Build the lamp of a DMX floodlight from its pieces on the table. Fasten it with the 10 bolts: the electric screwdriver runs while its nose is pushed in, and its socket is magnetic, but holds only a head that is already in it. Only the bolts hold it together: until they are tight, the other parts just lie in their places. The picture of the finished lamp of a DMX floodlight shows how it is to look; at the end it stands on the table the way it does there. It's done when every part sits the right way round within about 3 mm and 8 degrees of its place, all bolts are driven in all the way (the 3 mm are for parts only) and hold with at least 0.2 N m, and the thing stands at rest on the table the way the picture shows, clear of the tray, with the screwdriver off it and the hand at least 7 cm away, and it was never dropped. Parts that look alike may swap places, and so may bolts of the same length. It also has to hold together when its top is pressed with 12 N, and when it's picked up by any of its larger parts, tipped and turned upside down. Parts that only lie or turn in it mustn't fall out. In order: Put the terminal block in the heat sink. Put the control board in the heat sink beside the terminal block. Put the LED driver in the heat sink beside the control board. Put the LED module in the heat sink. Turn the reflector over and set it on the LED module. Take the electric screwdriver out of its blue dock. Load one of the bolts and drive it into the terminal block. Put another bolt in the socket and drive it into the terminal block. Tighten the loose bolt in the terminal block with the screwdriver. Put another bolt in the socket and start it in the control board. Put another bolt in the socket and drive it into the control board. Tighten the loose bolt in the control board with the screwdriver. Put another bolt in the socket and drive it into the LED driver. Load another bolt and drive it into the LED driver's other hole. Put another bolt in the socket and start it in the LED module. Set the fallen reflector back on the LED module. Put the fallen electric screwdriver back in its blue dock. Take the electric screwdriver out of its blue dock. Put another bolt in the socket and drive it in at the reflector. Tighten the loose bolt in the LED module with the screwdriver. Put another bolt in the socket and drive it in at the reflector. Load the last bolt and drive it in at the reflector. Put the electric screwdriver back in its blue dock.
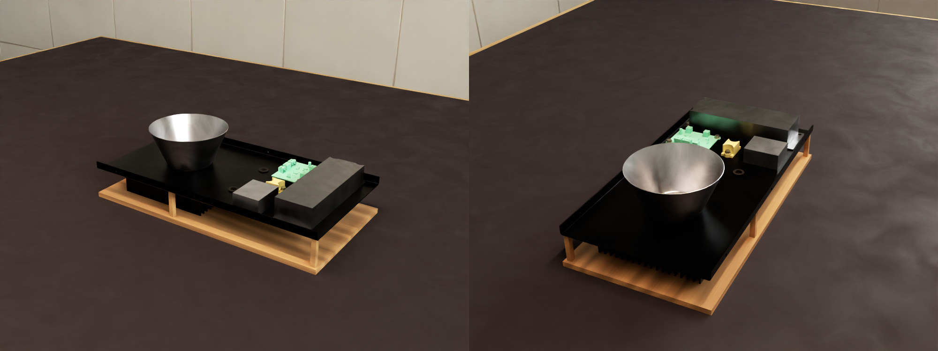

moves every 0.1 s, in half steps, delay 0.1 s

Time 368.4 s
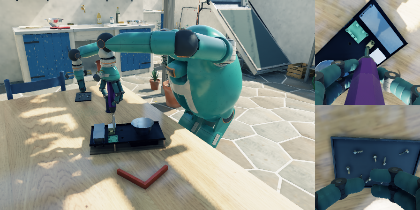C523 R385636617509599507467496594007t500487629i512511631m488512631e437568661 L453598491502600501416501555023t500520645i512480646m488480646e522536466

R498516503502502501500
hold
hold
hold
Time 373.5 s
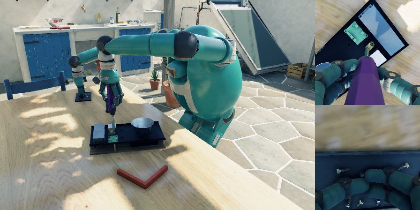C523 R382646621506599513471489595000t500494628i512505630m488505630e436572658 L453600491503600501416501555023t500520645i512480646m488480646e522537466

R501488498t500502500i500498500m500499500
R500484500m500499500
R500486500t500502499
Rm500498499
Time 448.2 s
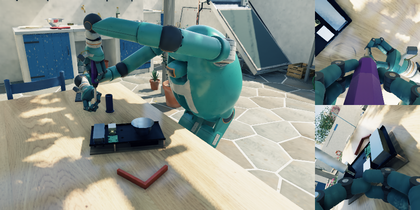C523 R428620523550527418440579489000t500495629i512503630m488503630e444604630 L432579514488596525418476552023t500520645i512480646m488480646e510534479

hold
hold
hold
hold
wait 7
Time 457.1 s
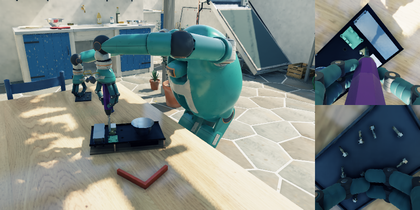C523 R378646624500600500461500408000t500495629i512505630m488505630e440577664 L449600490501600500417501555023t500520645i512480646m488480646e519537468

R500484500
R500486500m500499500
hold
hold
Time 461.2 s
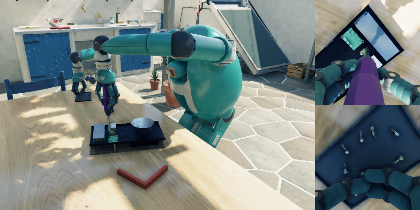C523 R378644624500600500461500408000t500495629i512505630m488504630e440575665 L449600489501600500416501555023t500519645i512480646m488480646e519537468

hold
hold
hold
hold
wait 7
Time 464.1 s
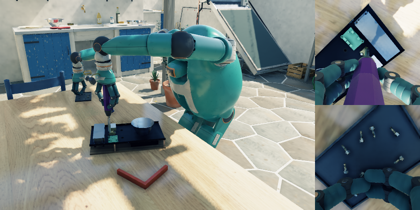C523 R378644624500600500461500408000t500495629i512505630m488504630e440575665 L449601489501600500417501555023t500519645i512480646m488480646e519537468

L500496500
L501492498
hold
hold
hold
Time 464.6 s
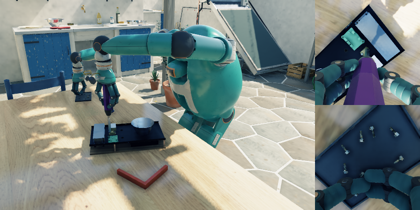C523 R378644624500600500461500408000t500495629i512505630m488504630e440575665 L449600489501600500416501555023t500520645i512480646m488480646e520537468

L500502500
L500504500
L500504500
hold
hold
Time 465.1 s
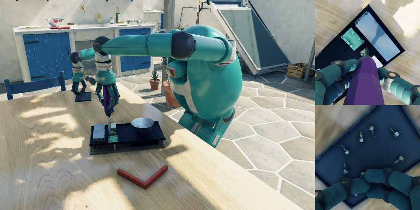C523 R378644624500600500461500408000t500495629i512505630m488504630e440575665 L449601489501600500416501555023t500519645i512480646m488480646e520537468

hold
hold
hold
hold
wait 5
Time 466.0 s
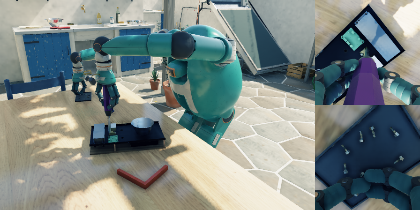C523 R378644624500600500461500408000t500495629i512505630m488504630e440575665 L449601489501600500416501555023t500519645i512480646m488480646e520537468

hold
hold
Li500513495
L502502501
L502504501
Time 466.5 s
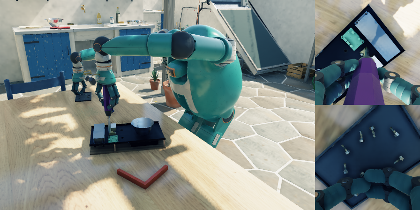C523 R378644624500600500461500408000t500495629i512505630m488504630e440575665 L449601489501600500416501555023t500520645i512480646m488480646e520537468

L500508500
Lt500484494
L500508500
L501508498m500512497
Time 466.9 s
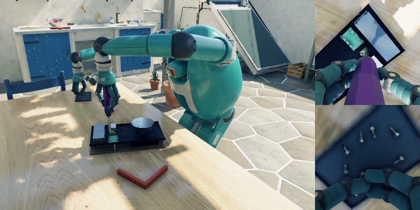C523 R378644624500600500461500408000t500495629i512505630m488504630e440575665 L449602489501600500416501555022t500519645i512480646m488480646e520538467

Lm500512496
L501508498
hold
L500510500
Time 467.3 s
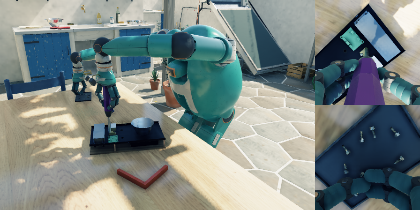C523 R378644624500600500461500408000t500495629i512505630m488504630e440575665 L449602489501600500416501555022t500519645i512480646m488480646e520538467

hold
Li500513496
L501508498
hold
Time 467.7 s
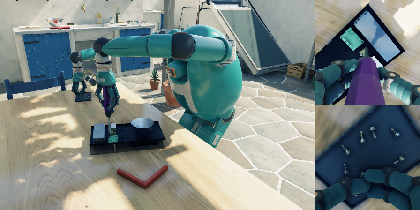C523 R378644624500600500461500408000t500495629i512505630m488504630e440575665 L449602489501600500416501555022t500519645i512480646m488481646e520538467

hold
hold
hold
L501508498e500534493
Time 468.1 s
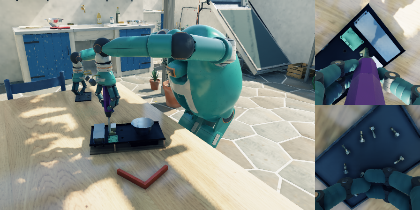C523 R378644624500600500461500408000t500495629i512505630m488504630e440575665 L449602489501600500416501555022t500519645i512480646m488481646e520538467

hold
R501490498 L501510498
R501474498
R508458481492508495500 L503510499
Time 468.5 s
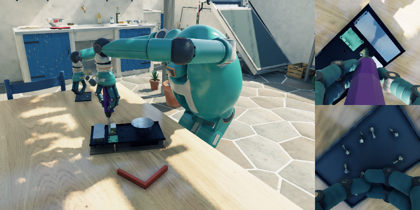C523 R378643624500600500461500408000t500495629i512505630m488504630e440575665 L449603489501600500416501555022t500519645i512480646m488481646e520542467

R518448457482520488500
R530450431474530481500
R539456415470538476500
R543464409469540470500
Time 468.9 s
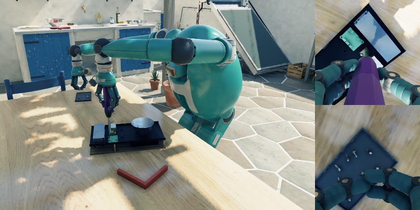C523 R383632613509598485446492416000t500495629i512504630m488504630e440573665 L449603489501600500416501555022t500519645i512480646m488480646e520542467

R543466409470540466500e494512487 L500510500
R542470406472538463500
R542472406473538461500
R543476404472536458500
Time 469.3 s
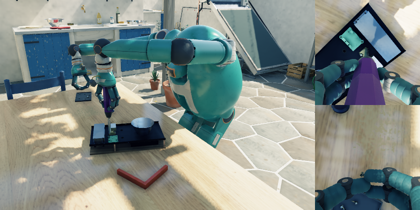C523 R392625596523590463425493435000t500495629i512504630m488504630e439576662 L449603489501600500416501555022t500519645i512480646m488481646e519543466

R545486405474534456500
R546490404476532453500 L501510498
R546492404478530453500t500502499m500498499
R545496402480528451500 Lt500483493
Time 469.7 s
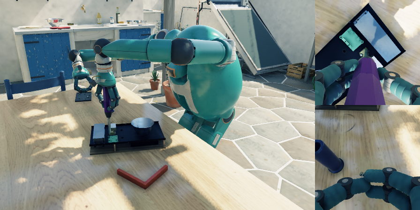C523 R404620572539569438410513458000t500495629i512504630m488504630e439584656 L449603489501600500416501555022t500519645i512480646m488481646e519542466

R543500401481524449500e509546461 L501510498
R546504401482522447500
R546502401482520447500
R547504402481516445500 Li500515495
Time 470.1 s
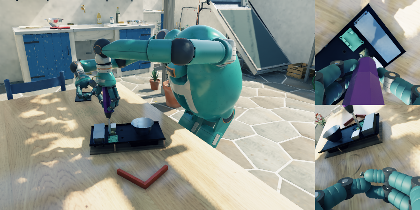C523 R414619551548543423414542470000t500495629i512504630m488504630e441594648 L449603489501600500416501555023t500519645i512479646m488481645e520542466

R545504402483512446500 L503510499
R543504404485510447500
R539504411487506451500 Lt500482493
R532504433489504462500
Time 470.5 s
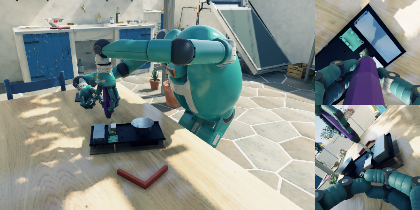C523 R424619530552513416435570470000t500495629i512504630m488504630e446606634 L449603489501600499416501555022t500519645i512479646m488481645e520543466

R522502455493502474500
R510502478 L502510501
R504500491498500496500
hold
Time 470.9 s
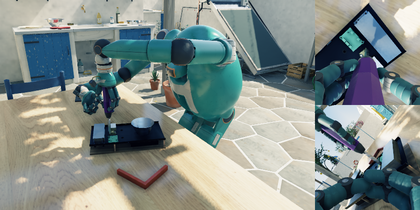C523 R428619522553501415447578468000t500495629i512504630m488504630e449610625 L449603489501600499416501555022t500519645i512479646m488481645e520543466

hold
hold
hold
hold
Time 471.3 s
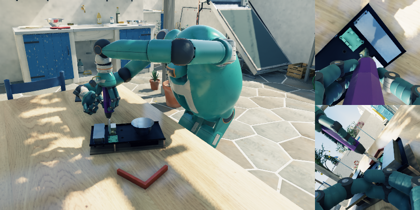C523 R428619521553500415447578467000t500495629i512504630m488504630e450611624 L449604489501600499416501555022t500519645i512479646m488481645e520543466

L501510498
hold
hold
hold
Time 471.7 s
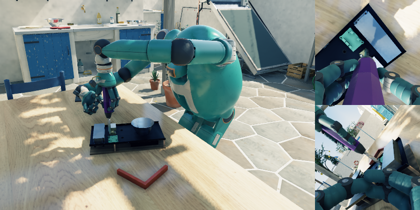C523 R428619522553500415447578467000t500495629i512504630m488504630e450611624 L449604489501600499416501555022t500519645i512479646m488481645e520543466

hold
hold
hold
hold
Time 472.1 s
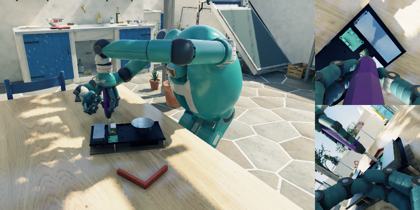C523 R428619522553500415447578467000t500495629i512504630m488504630e450611624 L449604489501600499416501555022t500519645i512479646m488481645e520543466

hold
hold
hold
hold
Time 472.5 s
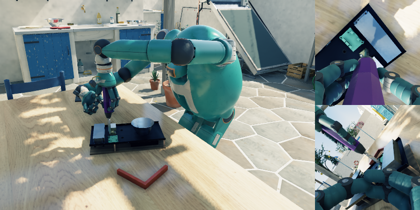C523 R428619522553500415447578467000t500495629i512504630m488504630e450611624 L449604489501600500416501555022t500519645i512479646m488481645e520543466

Lm500511497
hold
hold
hold
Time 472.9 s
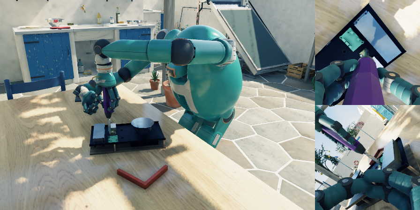C523 R428619522553500415447578467000t500495629i512504630m488504630e450611624 L449604489501600500416501555022t500519645i512479646m488481645e520543466

hold
hold
hold
hold
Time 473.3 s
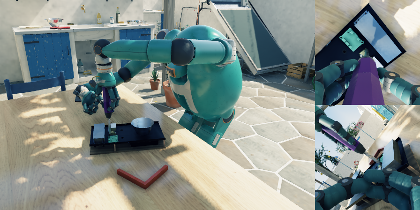C523 R428619522553500415447578467000t500495629i512504630m488504630e450611624 L449604489501600500416501555022t500519645i512479646m488481645e520543466

Lt500483493
hold
hold
hold
